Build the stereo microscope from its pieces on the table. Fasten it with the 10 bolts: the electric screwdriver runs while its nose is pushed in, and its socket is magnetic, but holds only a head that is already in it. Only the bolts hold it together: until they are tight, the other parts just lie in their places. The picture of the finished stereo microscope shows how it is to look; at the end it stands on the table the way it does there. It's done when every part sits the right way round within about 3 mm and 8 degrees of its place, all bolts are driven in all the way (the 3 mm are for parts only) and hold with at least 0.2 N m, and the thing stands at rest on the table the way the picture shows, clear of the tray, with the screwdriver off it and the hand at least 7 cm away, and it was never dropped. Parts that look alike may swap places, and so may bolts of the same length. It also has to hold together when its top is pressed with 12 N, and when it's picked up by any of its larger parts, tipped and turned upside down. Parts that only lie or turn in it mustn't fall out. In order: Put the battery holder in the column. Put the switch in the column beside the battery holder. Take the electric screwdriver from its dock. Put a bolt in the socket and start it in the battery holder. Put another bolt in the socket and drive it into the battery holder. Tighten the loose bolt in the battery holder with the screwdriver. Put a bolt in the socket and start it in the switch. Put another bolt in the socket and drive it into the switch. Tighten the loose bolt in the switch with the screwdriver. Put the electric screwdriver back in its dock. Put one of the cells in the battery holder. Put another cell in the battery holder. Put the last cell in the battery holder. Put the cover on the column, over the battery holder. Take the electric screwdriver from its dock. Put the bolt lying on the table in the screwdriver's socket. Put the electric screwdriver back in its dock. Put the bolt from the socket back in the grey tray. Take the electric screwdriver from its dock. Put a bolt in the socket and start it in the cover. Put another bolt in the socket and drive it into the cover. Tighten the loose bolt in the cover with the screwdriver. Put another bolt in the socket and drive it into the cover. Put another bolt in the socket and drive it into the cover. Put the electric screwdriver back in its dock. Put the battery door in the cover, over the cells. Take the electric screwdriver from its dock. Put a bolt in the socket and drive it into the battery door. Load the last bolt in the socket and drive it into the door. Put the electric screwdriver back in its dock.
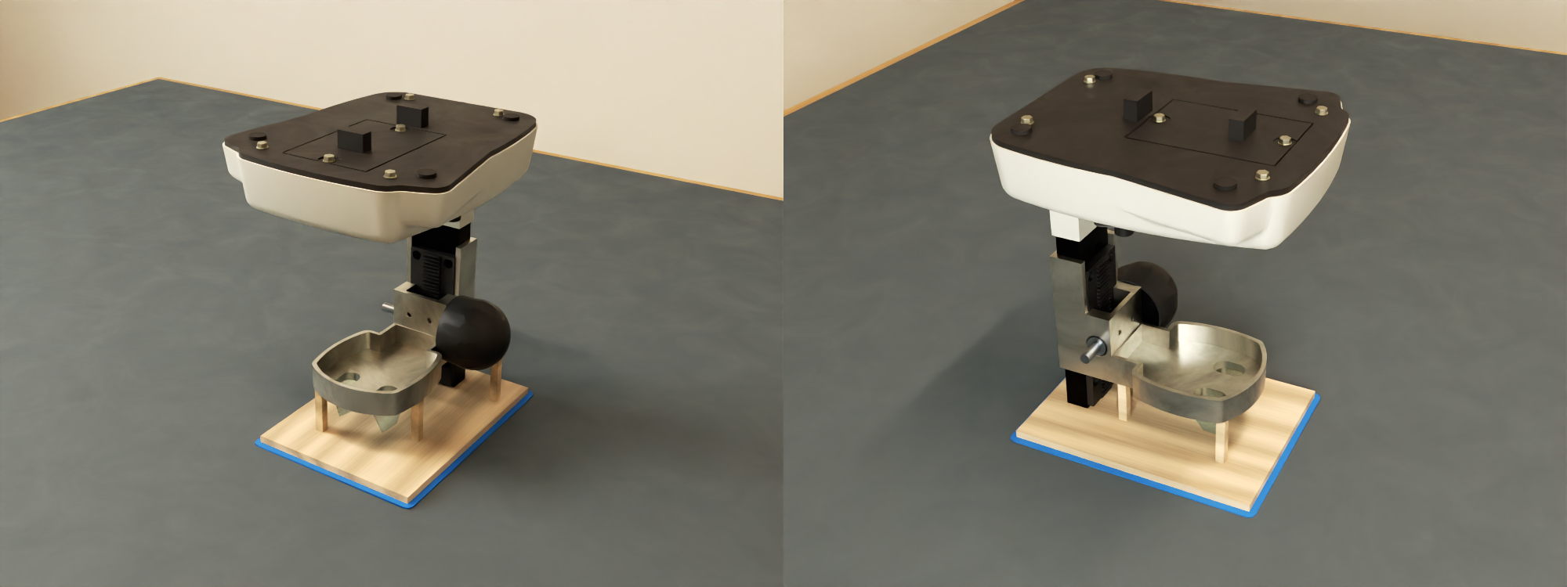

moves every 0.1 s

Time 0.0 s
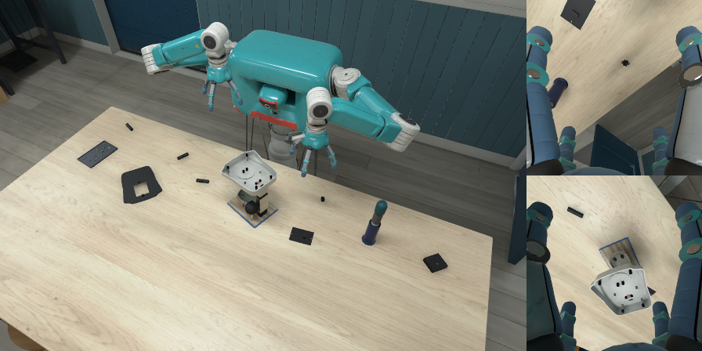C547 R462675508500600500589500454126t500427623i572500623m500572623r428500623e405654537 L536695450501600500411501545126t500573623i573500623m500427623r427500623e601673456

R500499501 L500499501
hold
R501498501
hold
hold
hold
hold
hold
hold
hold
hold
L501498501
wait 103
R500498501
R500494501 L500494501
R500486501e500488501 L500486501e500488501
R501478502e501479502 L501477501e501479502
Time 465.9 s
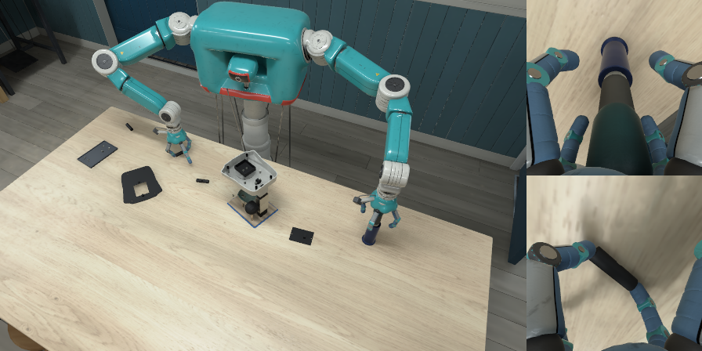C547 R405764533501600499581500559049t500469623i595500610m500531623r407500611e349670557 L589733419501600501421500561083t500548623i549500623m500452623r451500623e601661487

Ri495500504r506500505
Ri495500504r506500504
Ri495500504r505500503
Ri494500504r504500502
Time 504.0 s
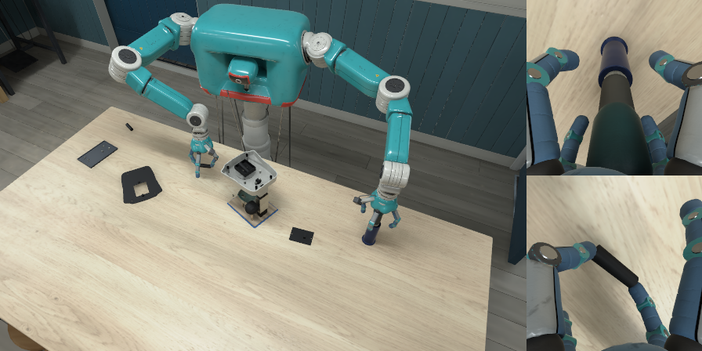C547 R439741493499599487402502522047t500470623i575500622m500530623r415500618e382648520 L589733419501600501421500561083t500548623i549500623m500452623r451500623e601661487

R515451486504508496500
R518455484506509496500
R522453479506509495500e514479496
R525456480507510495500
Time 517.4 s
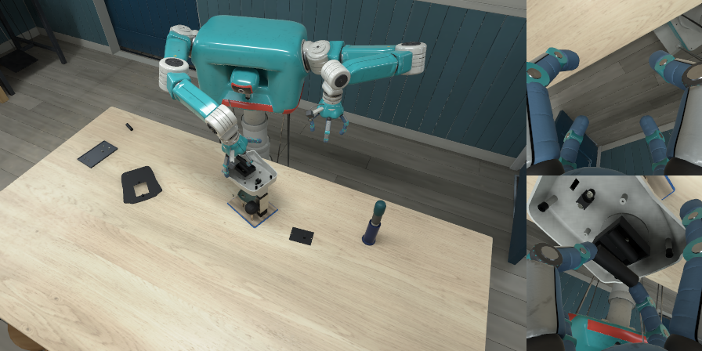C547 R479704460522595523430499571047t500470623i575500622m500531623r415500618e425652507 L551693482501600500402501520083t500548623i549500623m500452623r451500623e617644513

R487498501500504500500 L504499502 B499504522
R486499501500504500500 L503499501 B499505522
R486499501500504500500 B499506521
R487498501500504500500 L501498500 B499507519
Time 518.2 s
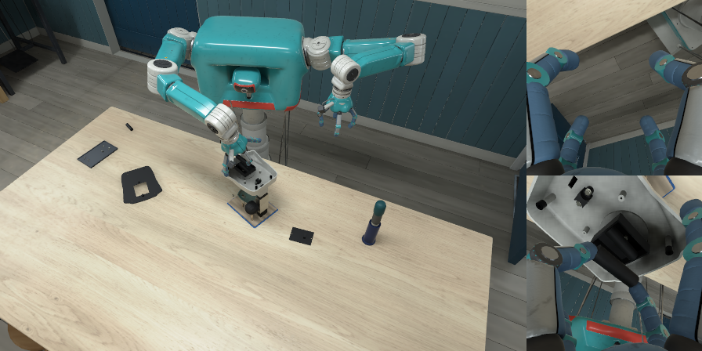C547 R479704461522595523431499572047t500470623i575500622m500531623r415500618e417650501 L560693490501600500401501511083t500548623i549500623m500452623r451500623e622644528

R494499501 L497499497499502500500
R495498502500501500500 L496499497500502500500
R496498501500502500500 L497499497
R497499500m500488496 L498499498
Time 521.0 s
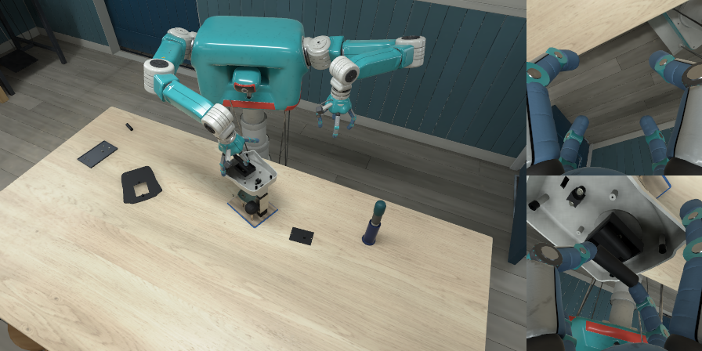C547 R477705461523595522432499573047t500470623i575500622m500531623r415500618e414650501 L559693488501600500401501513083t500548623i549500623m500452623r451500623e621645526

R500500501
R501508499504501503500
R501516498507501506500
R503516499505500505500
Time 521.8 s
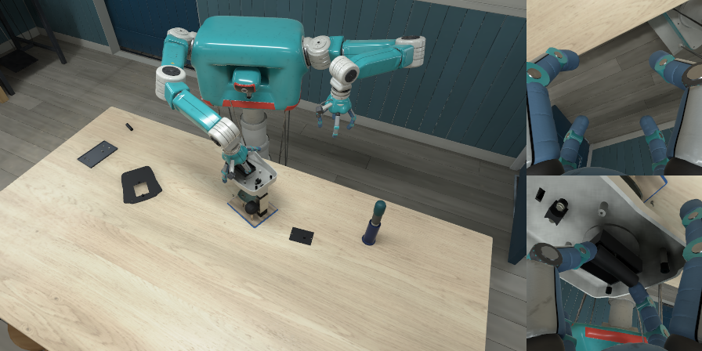C547 R477714461516594529433489574047t500470623i575500622m500531623r415500618e422656501 L559693488501600500401501513083t500548623i549500623m500452623r451500623e621645526

R501500499497500498500
R499500501495500496500
R499500502493500494500
R500500502m500488496
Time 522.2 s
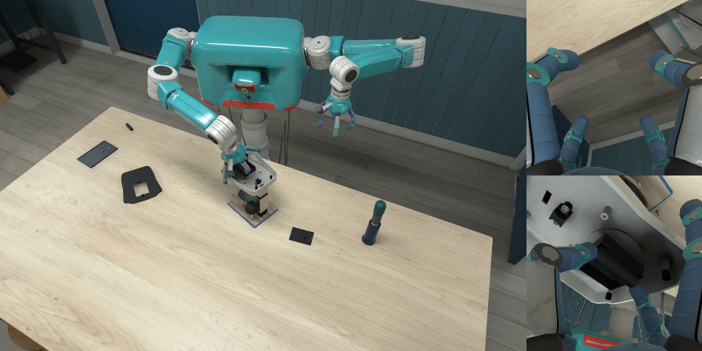C547 R477715461522595522433499574047t500471623i575500622m500531623r415500618e416656501 L559693488501600500401501513083t500548623i549500623m500452623r451500623e621645526

R501499502499500498500
R502499502
R501499502
L500498501
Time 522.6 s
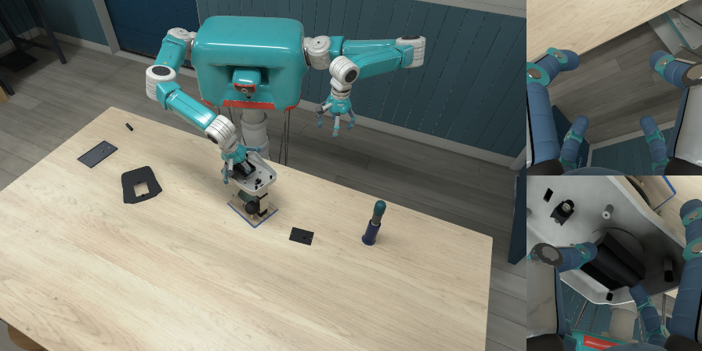C547 R478715462523595522433499574047t500471623i575500622m500531623r415500618e414656501 L559693488501600500401501513083t500548623i549500623m500452623r451500623e621645526

R500499501
hold
R499499500
hold
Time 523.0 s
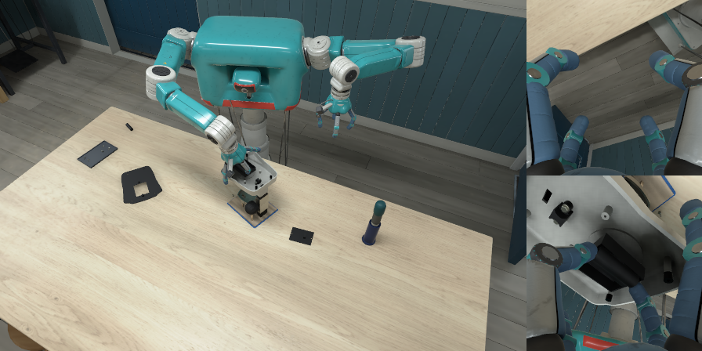C547 R478715461523595522433499574047t500470623i575500622m500531623r415500618e414656501 L559693488501600500401501513083t500548623i549500623m500452623r451500623e621645526

R499498499
hold
hold
hold
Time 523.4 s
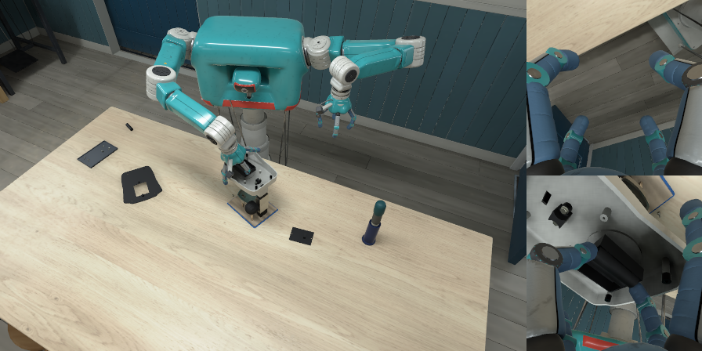C547 R477715461523595522433499574047t500471623i575500622m500531623r415500618e414656501 L559693488501600500401501513083t500548623i549500623m500452623r451500623e621645526

hold
hold
R500499501
R500501500
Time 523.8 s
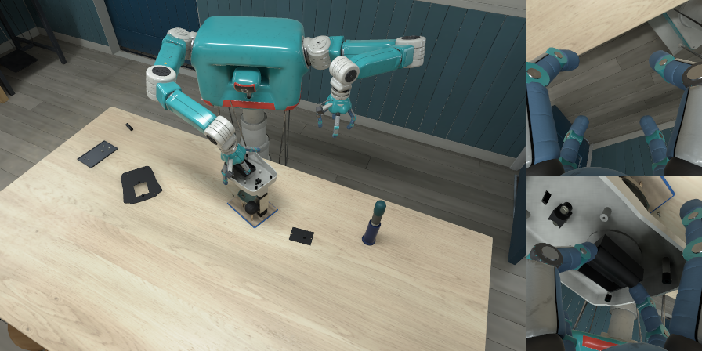C547 R477715461523595522433499574047t500471623i575500622m500531623r415500618e414656501 L559693488501600500401501513083t500548623i549500623m500452623r451500623e621645526

hold
R500499501
hold
hold
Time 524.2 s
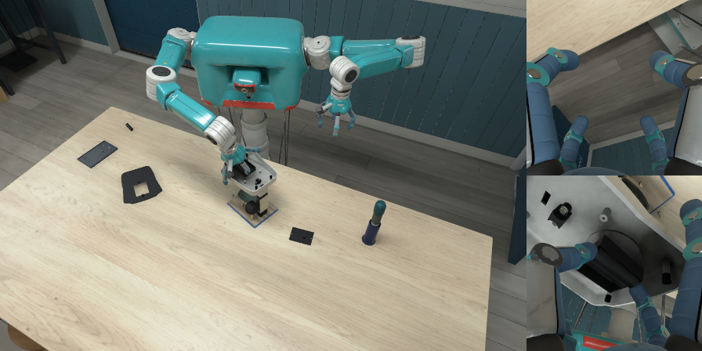C547 R477716461523595522433499574047t500471623i575500622m500531623r415500618e414656500 L559693488501600500401501513083t500548623i549500623m500452623r451500623e621645526

hold
hold
hold
Rt500506498m500490497
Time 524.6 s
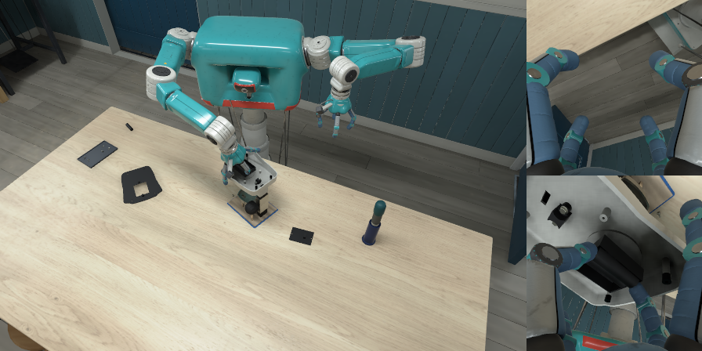C547 R477716461523595522433499574047t500470623i575500622m500531623r415500618e414656500 L559693488501600500401501513083t500548623i549500623m500452623r451500623e621645526

R500498500t500503499m500495499
Rt500499500m500501500
Rt500498500m500502500
Rt500497500m500503500
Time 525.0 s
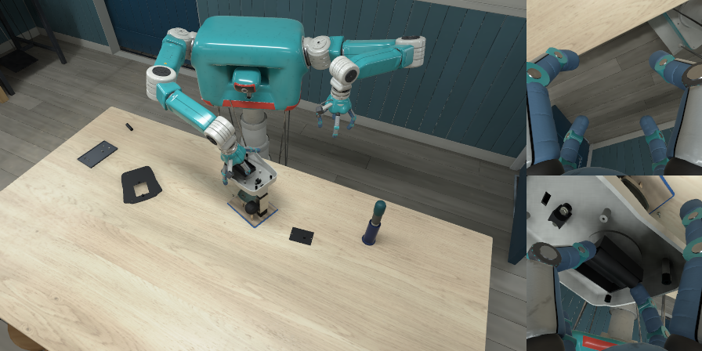C547 R477716461523595522433499574050t500469623i575500622m500533623r415500618e414656501 L559693488501600500401501513083t500548623i549500623m500452623r451500623e621645526

Rt500497500m500503500
Rm500502500
Rt500498500i509500496r495500497
Ri512500494r492500494
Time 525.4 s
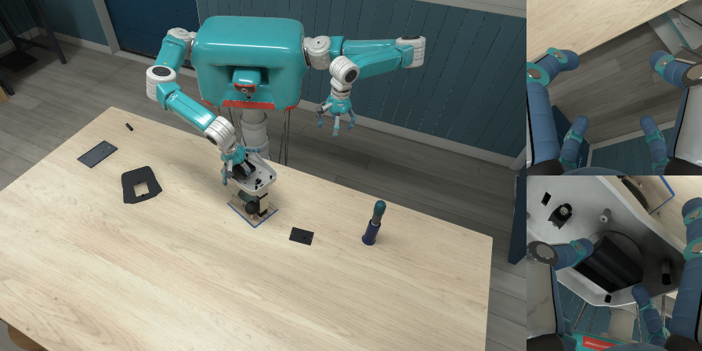C547 R477716461523595522433499574056t500466623i579500620m500535623r414500617e414656501 L559693488501600500401501513083t500548623i549500623m500452623r451500623e621645526

Ri512500493r493500495
Rt500499500i511500493r496500497
Ri510500493r496500497
Ri508500494r496500497
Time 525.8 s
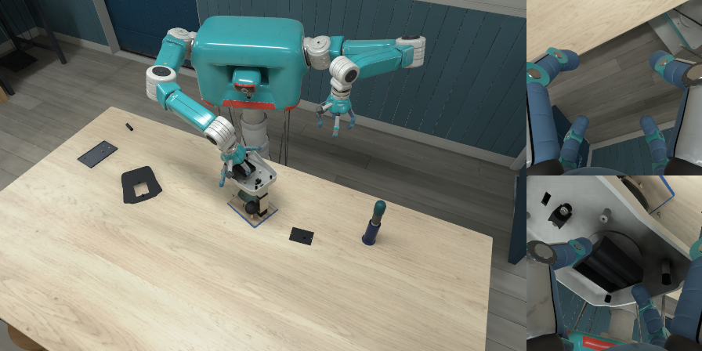C547 R477716461523595522433499574057t500465623i593500611m500535623r408500612e414656501 L559693488501600500401501513083t500548623i549500623m500452623r451500623e621645526

hold
Ri502500498r497500497
hold
Rr498500498
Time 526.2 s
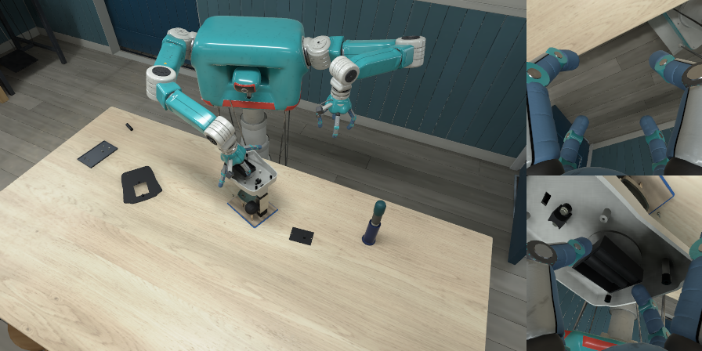C547 R477716461523595522433499574057t500465623i594500610m500535623r405500609e414656501 L559693488501600500401501513083t500548623i549500623m500452623r451500623e621645526

Ri502500498
hold
Ri503500497
hold
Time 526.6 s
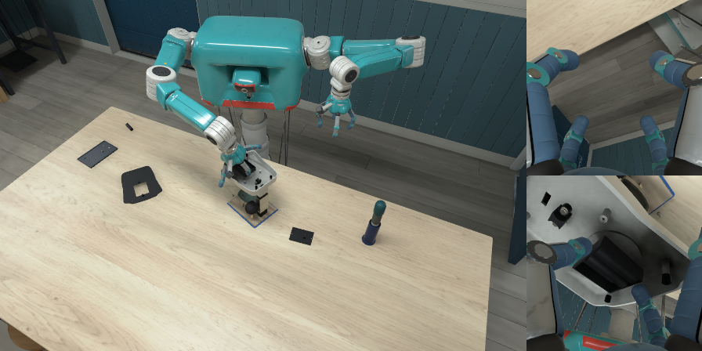C547 R477716461523595522433499574057t500465623i594500610m500535623r404500609e414656501 L559693488501600500401501513083t500548623i549500623m500452623r451500623e621645526

hold
Ri502500498
hold
hold
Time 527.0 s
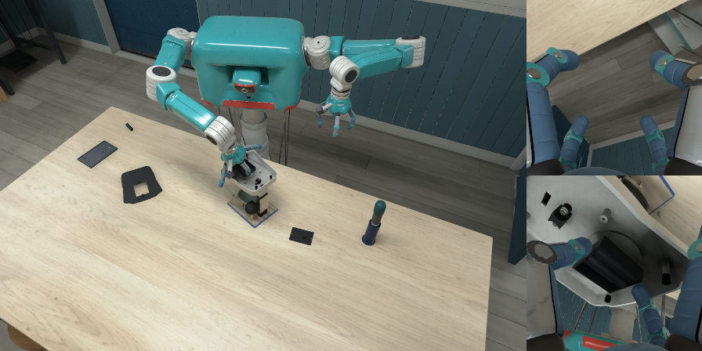C547 R477716461523595522433499574057t500465623i594500611m500535623r404500609e414656501 L559693488501600500401501513083t500548623i549500623m500452623r451500623e621645526

hold
Ri502500498
hold
hold
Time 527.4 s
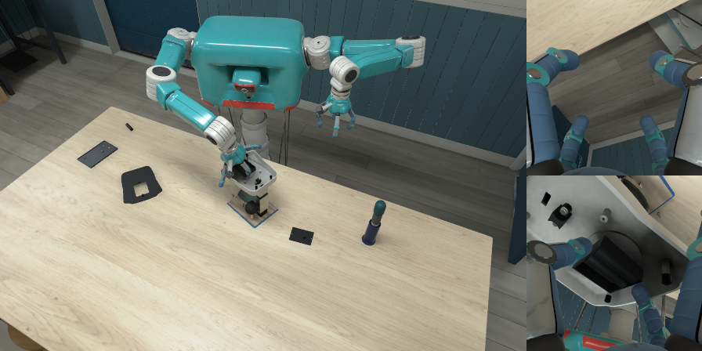C547 R477716461523595522433499574057t500465623i593500611m500535623r404500609e414656501 L559693488501600500401501513083t500548623i549500623m500452623r451500623e621645526

Ri502500498
hold
hold
Ri502500498
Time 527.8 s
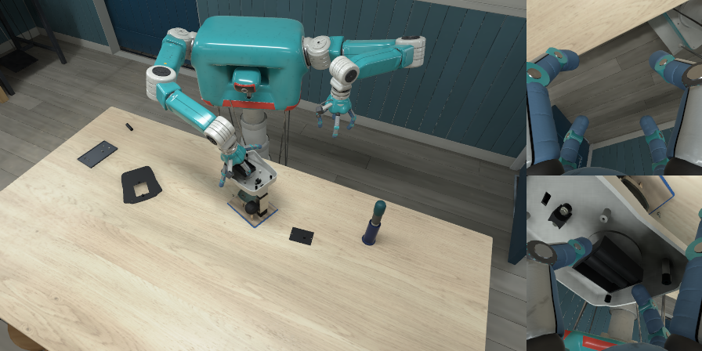C547 R477716461523595522433499574057t500465623i592500612m500535623r404500609e414656501 L559693488501600500401501513083t500548623i549500623m500452623r451500623e621645526

hold
Ri504500496
hold
hold
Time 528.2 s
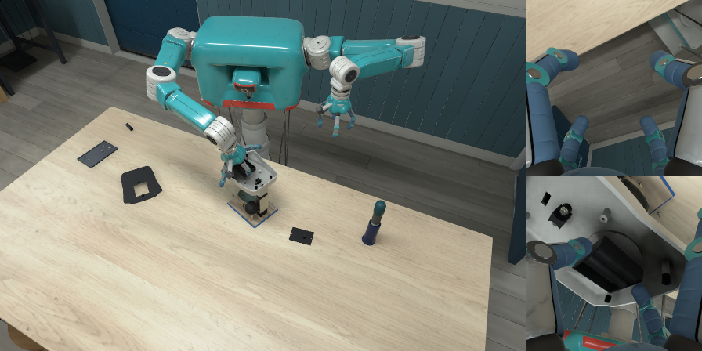C547 R477716461523595522433499574057t500465623i592500612m500535623r404500609e414656501 L559693488501600500401501513083t500548623i549500623m500452623r451500623e621645526

hold
hold
hold
hold
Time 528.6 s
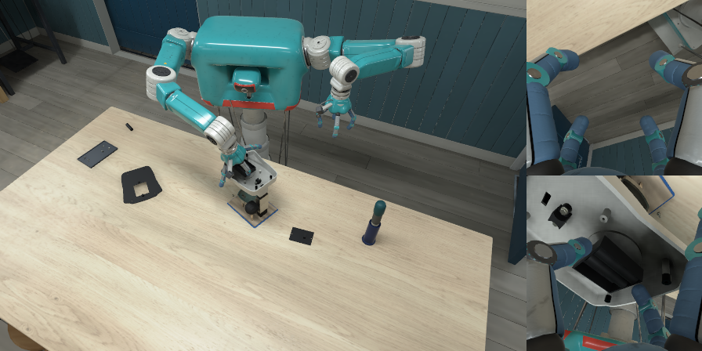C547 R477716461523595522433499574057t500465623i592500612m500535623r404500609e414656501 L559693488501600500401501513083t500548623i549500623m500452623r451500623e621645526

hold
hold
hold
hold
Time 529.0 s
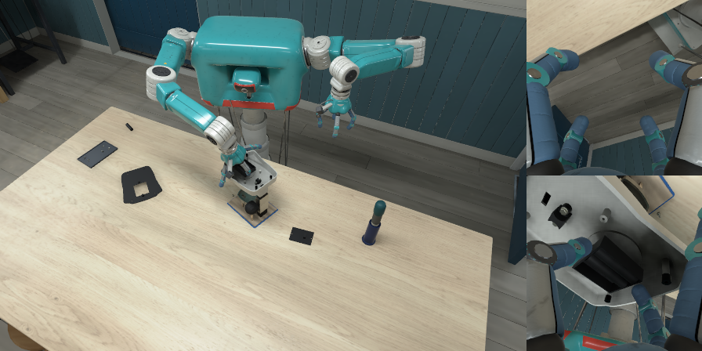C547 R477716461523595522433499574057t500465623i592500612m500535623r404500609e414656501 L559693488501600500401501513083t500548623i549500623m500452623r451500623e621645526

hold
hold
hold
hold
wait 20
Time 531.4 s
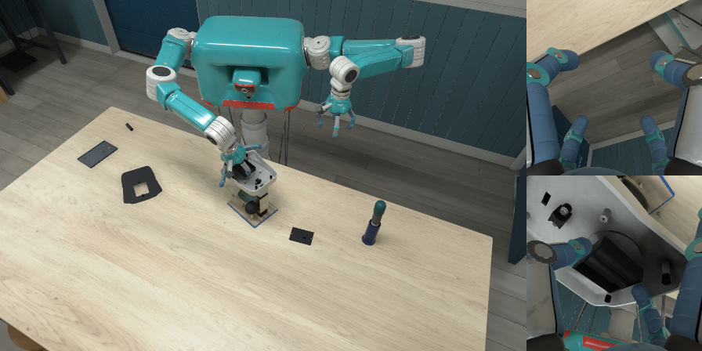C547 R477716461523595522433499574057t500465623i592500612m500535623r404500609e414656501 L559693488501600500401501513083t500548623i549500623m500452623r451500623e621645526

hold
R500496501
R499493501
R499485500
R498477499
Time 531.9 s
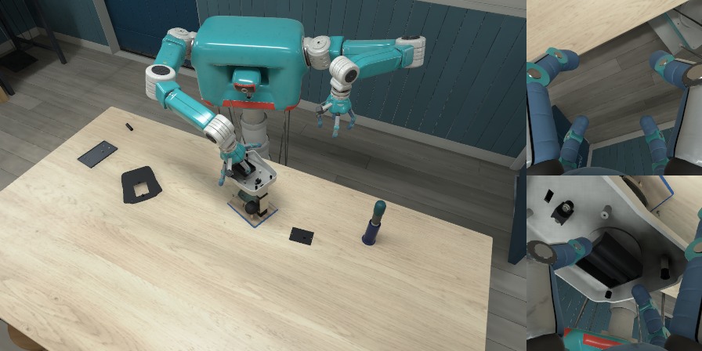C547 R477713461523595522433499574057t500465623i592500612m500535623r404500609e414655501 L559693488501600500401501513083t500548623i549500623m500452623r451500623e621645526

R493472500
R487472504499500501500
R477477511498500502500
R467483520497500503500
